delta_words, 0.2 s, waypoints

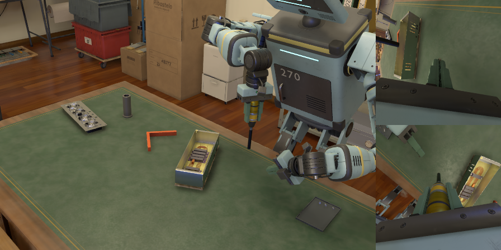R 236 655 1253, 1 100 -3, -95 0 -30, 32. L 310 830 1190, -46 59 67, 59 76 -27, 2. Base. Camera 918, 1 48 88, 100 -2 0

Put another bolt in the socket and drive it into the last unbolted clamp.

R up 1 close 32 L left 18 up 7 away 15 tipaway 15 ccw 10 tipright 9 close 2 B500500500
